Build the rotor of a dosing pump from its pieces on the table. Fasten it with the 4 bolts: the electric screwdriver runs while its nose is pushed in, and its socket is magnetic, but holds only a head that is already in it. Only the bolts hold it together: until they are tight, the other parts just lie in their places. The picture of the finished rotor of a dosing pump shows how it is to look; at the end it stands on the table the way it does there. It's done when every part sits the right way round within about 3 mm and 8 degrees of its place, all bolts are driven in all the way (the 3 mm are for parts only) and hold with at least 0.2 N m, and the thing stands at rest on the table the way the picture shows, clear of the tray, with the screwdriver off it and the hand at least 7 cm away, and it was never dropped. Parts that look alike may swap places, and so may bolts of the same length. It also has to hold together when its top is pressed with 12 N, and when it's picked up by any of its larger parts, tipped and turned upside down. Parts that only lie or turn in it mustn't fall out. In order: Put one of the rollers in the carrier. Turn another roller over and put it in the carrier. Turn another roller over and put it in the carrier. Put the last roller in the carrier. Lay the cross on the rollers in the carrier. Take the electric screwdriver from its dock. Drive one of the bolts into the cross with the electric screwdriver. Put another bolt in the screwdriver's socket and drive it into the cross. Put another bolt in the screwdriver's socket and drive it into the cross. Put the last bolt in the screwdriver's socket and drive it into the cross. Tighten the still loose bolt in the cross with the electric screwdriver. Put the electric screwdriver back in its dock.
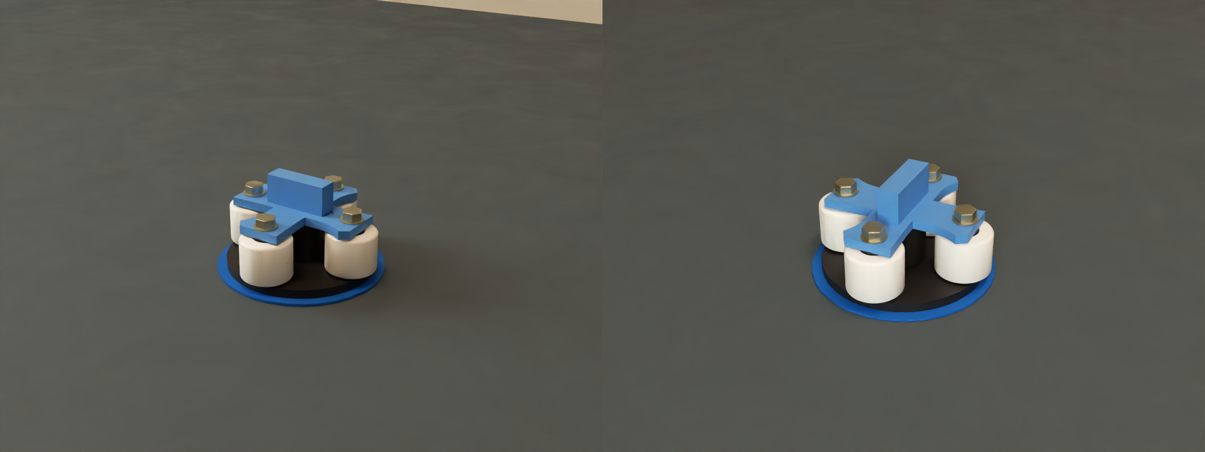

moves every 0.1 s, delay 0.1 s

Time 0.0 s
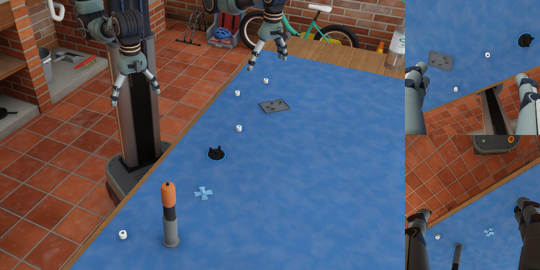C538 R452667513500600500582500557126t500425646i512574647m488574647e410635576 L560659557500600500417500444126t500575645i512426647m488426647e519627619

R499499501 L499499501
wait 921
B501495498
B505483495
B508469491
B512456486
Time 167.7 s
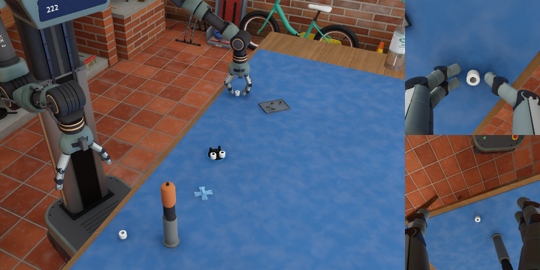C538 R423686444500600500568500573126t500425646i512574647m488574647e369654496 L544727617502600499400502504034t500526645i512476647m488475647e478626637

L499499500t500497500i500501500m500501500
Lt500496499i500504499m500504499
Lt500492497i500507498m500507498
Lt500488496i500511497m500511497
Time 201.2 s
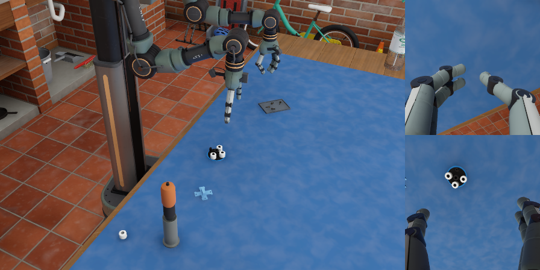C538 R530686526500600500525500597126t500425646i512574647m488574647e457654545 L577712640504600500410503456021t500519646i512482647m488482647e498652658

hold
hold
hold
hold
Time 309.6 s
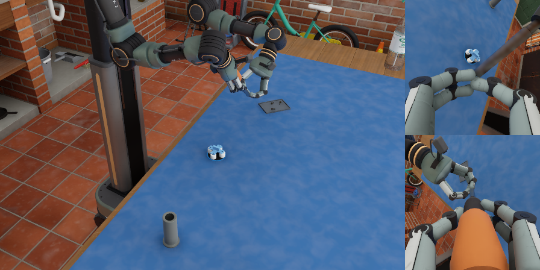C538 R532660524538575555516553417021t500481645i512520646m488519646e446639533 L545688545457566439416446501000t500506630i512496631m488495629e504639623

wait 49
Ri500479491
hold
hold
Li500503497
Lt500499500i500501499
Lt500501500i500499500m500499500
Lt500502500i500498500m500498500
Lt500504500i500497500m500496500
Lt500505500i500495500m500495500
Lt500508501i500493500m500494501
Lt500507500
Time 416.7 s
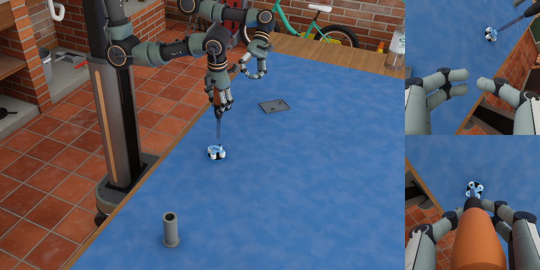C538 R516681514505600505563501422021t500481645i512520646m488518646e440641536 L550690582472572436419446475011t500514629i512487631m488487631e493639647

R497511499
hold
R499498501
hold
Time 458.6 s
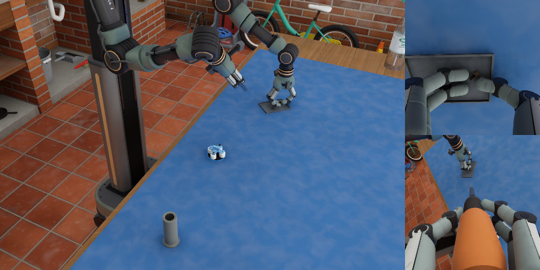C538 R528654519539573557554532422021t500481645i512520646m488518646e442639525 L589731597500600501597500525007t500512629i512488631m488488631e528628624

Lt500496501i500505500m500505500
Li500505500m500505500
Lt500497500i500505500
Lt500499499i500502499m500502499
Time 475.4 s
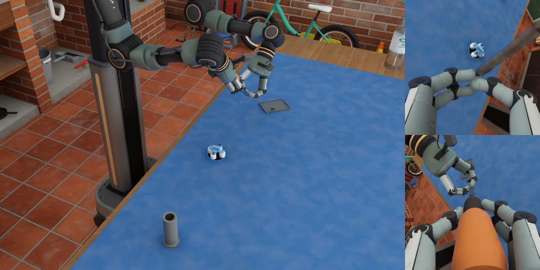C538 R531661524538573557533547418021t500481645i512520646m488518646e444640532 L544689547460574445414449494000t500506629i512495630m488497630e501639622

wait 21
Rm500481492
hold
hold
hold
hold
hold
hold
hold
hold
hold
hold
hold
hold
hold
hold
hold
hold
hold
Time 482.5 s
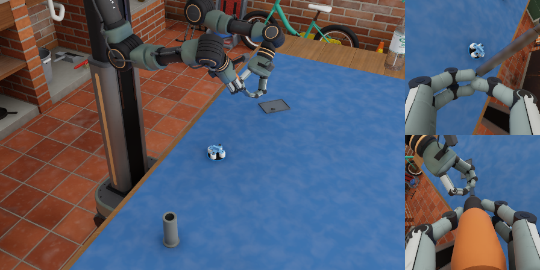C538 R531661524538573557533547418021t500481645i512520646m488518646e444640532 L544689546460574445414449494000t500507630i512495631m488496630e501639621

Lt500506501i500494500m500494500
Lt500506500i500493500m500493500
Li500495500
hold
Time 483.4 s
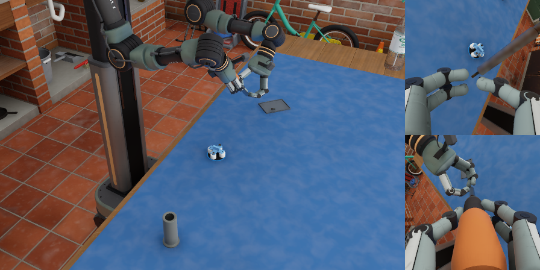C538 R530661523538573557535546418021t500481645i512520646m488518646e443640531 L545688547460574445414449494010t500514629i512487631m488487630e502639622

R494482491493489492500 L526499533508504492500
R495484492493490493500 L528515535511506488500
R496488495495493495500 L527527534513508487500
R497492497 L527531535515508486500
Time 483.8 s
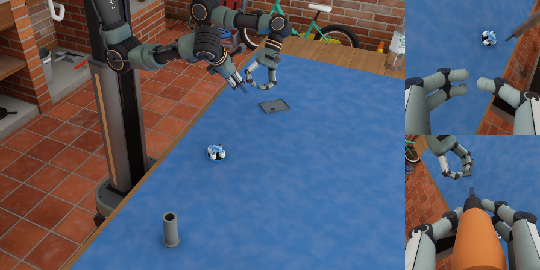C538 R529655519537575555550534420021t500481645i512520646m488518646e443639527 L555688560466583455409459494011t500514630i512487631m488487630e507639627

L527530536515508485500
L527531537515508485500
L528532536515508485500
L528533534514507485500
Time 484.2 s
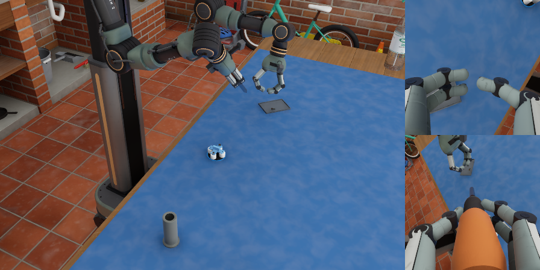C538 R528653518537575555553531421021t500481645i512520646m488518646e443639526 L567702575480595477402479499011t500514630i512487631m488487630e511638628

L525535531513507487500
L518536524510505490500
L511535515506503493500
L505529508503502496500
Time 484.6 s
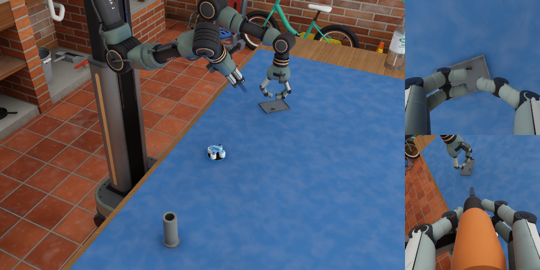C538 R528653519537575555553531421021t500481645i512520646m488518646e443639526 L578717588496600496400496506011t500514630i512487631m488486630e514636627

L502519502
L499510500
Rm500482492 L498502500500499499500
hold
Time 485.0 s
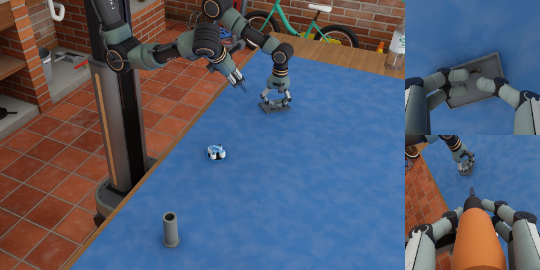C538 R528653518537575555553531421021t500481645i512520646m488518646e443639526 L580727590499600499400499508011t500514630i512487631m488486630e518634625

hold
L499499501
hold
hold
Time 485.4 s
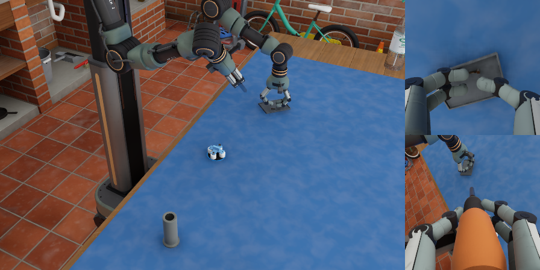C538 R528653519537575555553531421021t500481645i512520646m488518646e443639526 L580727590500600499400500507011t500514630i512487631m488486630e517634625

hold
Ri500479492
hold
hold
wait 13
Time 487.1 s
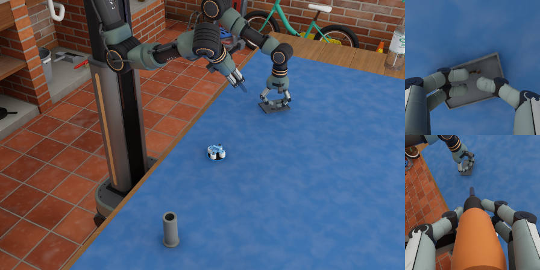C538 R528653519537575555553531421021t500481645i512520646m488518646e443639526 L580727590500600499400500507011t500514630i512487631m488486630e517634625

hold
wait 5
L499502501
L499505501
L499506501
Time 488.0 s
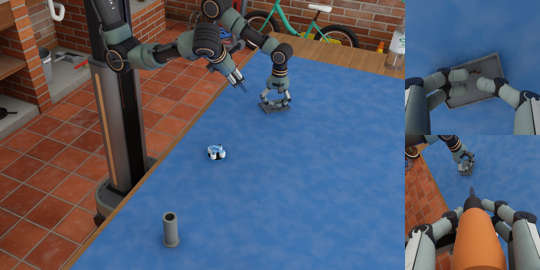C538 R528653519537575555553531421021t500481645i512520646m488518646e443639526 L580728590500600499400500507011t500514630i512487631m488486630e518634625

L499506500
L499506500
L499505501
hold
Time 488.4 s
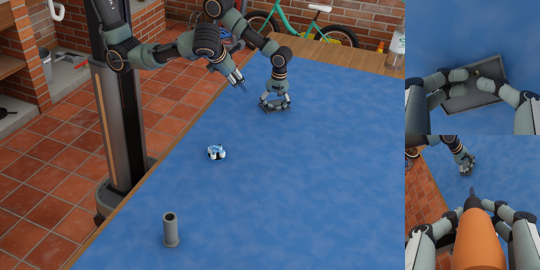C538 R528653519537575555553531421021t500481645i512520646m488518646e443639526 L580731590500600499400500507010t500514630i512488630m488486630e520633623

Li500498502
Lt500496500i500502502m500504500
Lt500495500i500503502
L497502502t500495500m500505501
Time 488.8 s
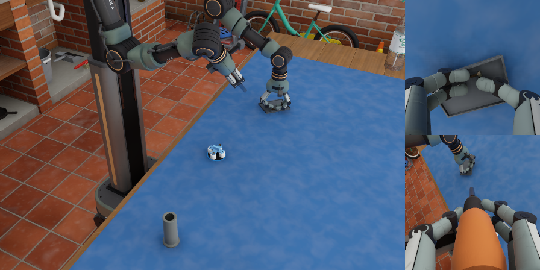C538 R528653519537575555553531421021t500481645i512520646m488518646e443639526 L581731590500600499400500507007t500513630i512489629m488488630e520633623

Lt500496500i500503501m500505500
Lt500496500i500503501m500505500
Lt500496500i500503502m500505500
Li500503502
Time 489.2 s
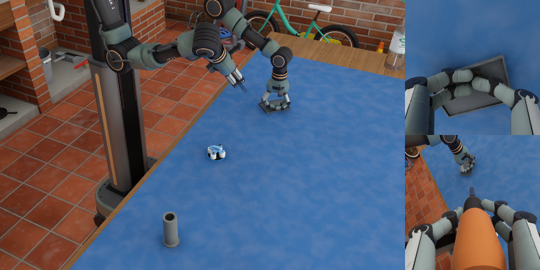C538 R528653518537575555553531421021t500481645i512520646m488518646e443639526 L581731590500600498400500507000t500507630i512493629m488494631e520633623

Lt500501500i500503502
Lt500496496i500501500m500503497
Lt500489492i500505498m500509494
Lt500485489i500508496m500512492
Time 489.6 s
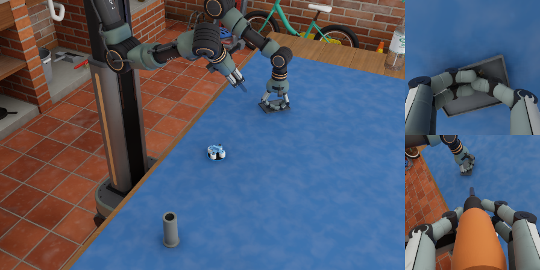C538 R528653519537575555553531421021t500481645i512520646m488518646e443639526 L580731590500600499400500507000t500506629i512496628m488496630e520633623

Lt500487491
hold
L498497501t500491494i500505498m500507496
L498494501
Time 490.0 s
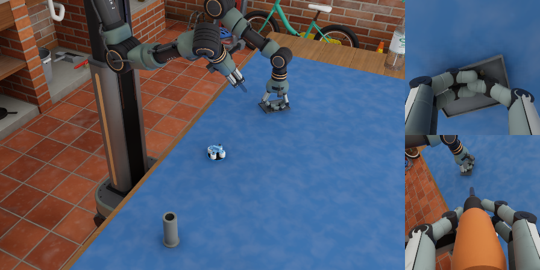C538 R528653518537575555553531421021t500481645i512520646m488518646e443639526 L580731590500600499400500507000t500502627i512498627m488499628e520633623

L498492501t500492495i500505498
L498491501i500504498m500506496
L499491500t500493496i500504499m500506497
L499491500m500505497
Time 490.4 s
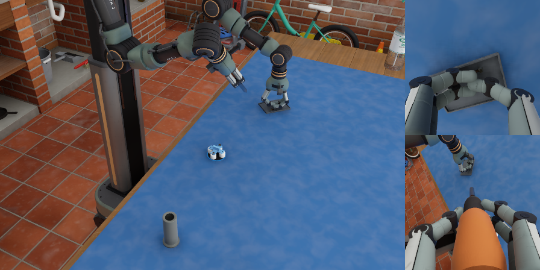C538 R528653519537575555553531421021t500481645i512520646m488518646e443639526 L580729590500600499400500507000t500502628i512497628m488498629e518634624

L499494500t500494496i500503499
Lt500496497i500502499m500503498
hold
Li500503499m500504498
Lt500494496i500504499m500505497
hold
Lt500495496
Lt500496497i500502499m500504498
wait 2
Li500503499
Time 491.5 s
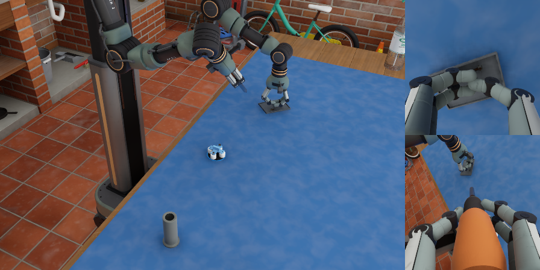C538 R528653519537575555553531421021t500481645i512520646m488518646e443639526 L580727590500600499400500507000t500503628i512497629m488498630e517635625

Lt500495497
hold
hold
Lt500496497i500502499m500503498
Lt500497497
hold
Lt500496497m500504498
Lt500493496i500504498m500505497
Lt500493495
Lt500495496i500503498m500504497
Lt500497497i500502499m500503498
Lt500496497m500504498
Lt500494496i500504498m500505497
Lt500493495m500506496
Lt500494496m500505497
Lt500495497i500503499
Lm500504498
hold
Lt500496497i500502499
Lm500503498
hold
Lm500504498
Li500503499
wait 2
Li500502499
Lm500503498
hold
Lt500499498i500500499m500501498
Lt500505500i500495501m500495500
Lt500511502i500491502m500490501
Lt500511502i500491502m500490501
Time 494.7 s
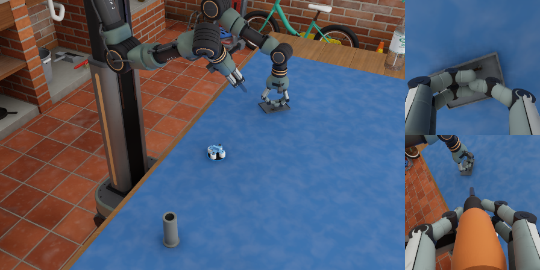C538 R528653519537575555553531421021t500481645i512520646m488518646e443639526 L580727590500600499400500507000t500505628i512495629m488495629e517634625

hold
Lt500503500
hold
Li500499500
hold
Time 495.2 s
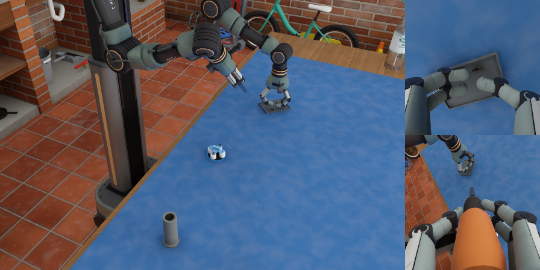C538 R528653519537575555553531421021t500481645i512520646m488518646e443639526 L580727590500600499400500507011t500514630i512487631m488487631e517634625

hold
hold
hold
hold
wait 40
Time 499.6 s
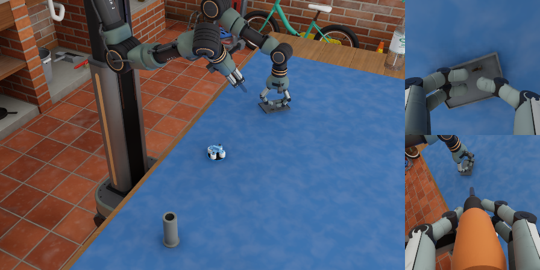C538 R528653519537575555553531421021t500481645i512520646m488518646e443639526 L580727590500600499400500507011t500514630i512487631m488487631e517634625

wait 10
Ri500479491
hold
hold
hold
Rm500482493
L499499501500501500500
L499500500500504500500
L499503499500509500500
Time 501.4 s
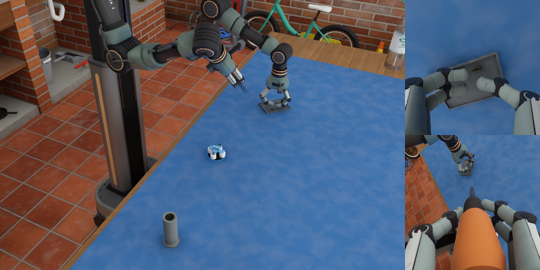C538 R528653519537575555553531421021t500481645i512520646m488518646e443639526 L580727590499600499400500508011t500514630i512487631m488487631e517634625

L498506499500511500500
L497507500500511500500
L497508500500507499500
L498507501
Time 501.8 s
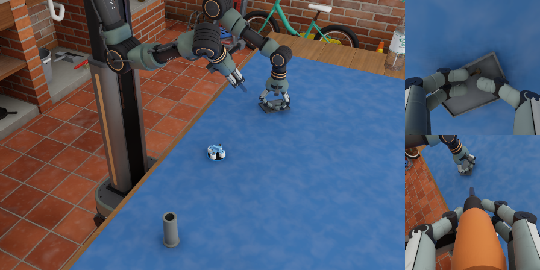C538 R528653518537575555553531421021t500481645i512520646m488518646e443639526 L579730590499600499403499523011t500514630i512487631m488487630e518634624

L498505502500501500500
L496505502
L495504503i500498503
L494504504i500497504
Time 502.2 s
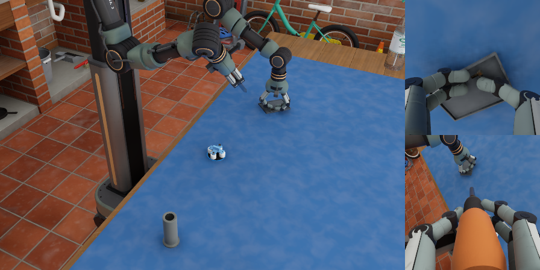C538 R528653519537575555553531421021t500481645i512520646m488518646e443639526 L580731590500600499403501524010t500514630i512488628m488487630e519633623

L494504505i500497505
L494504505t500497500i500498505m500502500
L494504505t500495500i500502503m500505500
Lt500495500
